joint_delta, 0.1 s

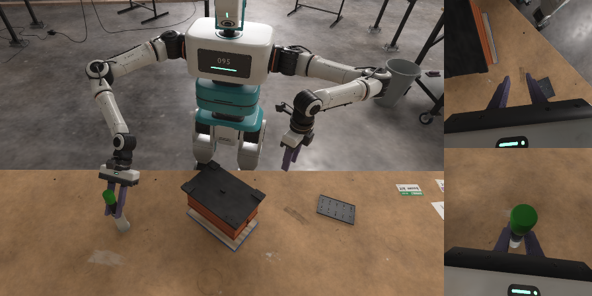R joints 82 45 -106 88 -137 47 -109, 660 -273 888, 65 -3 -76, -5 -100 0, 30. L joints 106 66 -96 115 -80 94 -66, 399 300 1037, 0 0 -100, -90 44 0, 42. Torso joints 406. Base. Camera 1069 207 1767, -67 -15 -72, -24 97 2

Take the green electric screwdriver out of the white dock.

R503502499504507503496471
